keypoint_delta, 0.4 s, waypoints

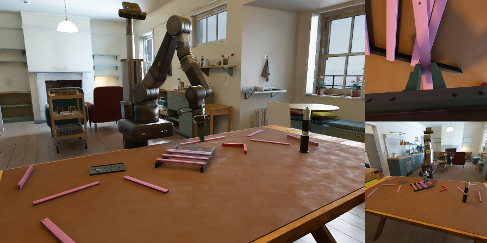R 92 316 1204, 15 99 -5, -5 6 100, 19. Base. Camera 415, 0 19 98, 100 1 0

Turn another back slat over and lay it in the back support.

R497515526496501517512496479 B500500500
